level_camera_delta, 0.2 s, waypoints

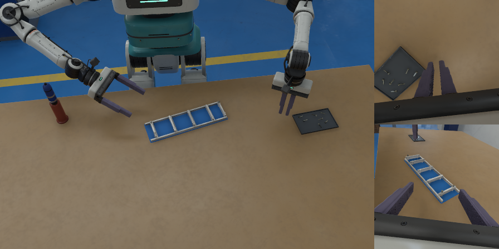R -250 1067 957, 85 42 -32, -35 0 -94, 109. L 317 1115 933, -3 100 1, -92 -3 39, 14. Base. Camera 1920, -4 78 62, 100 5 0

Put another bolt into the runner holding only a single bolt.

R500500500 L531501488502534493500 B500500500
